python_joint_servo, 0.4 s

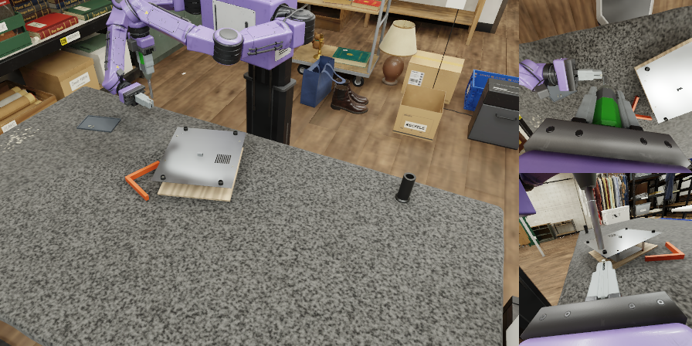R joints 90 62 42 94 39 -76 60, 424 -189 120, 0 100 -10, 100 0 0, 2. L joints 88 -13 104 69 -50 -129 118, 424 -166 275, -2 0 -100, 18 98 0, 33. Torso joints 759. Base. Camera 1252 940 919, -62 -45 -65, -60 80 1
right.servo_j([1.562, 1.089, 0.741, 1.636, 0.683, -1.318, 1.041])
right.gripper.move(0.002)
left.servo_j([1.539, -0.229, 1.816, 1.200, -0.873, -2.254, 2.052])
left.gripper.move(0.033)
torso.move(0.759)
base.move(0.000, 0.000, 0.000)

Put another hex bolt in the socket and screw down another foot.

right.servo_j([1.560, 1.069, 0.746, 1.658, 0.683, -1.271, 1.014])
right.gripper.move(0.001)
left.servo_j([1.540, -0.228, 1.817, 1.201, -0.870, -2.255, 2.054])
left.gripper.move(0.023)
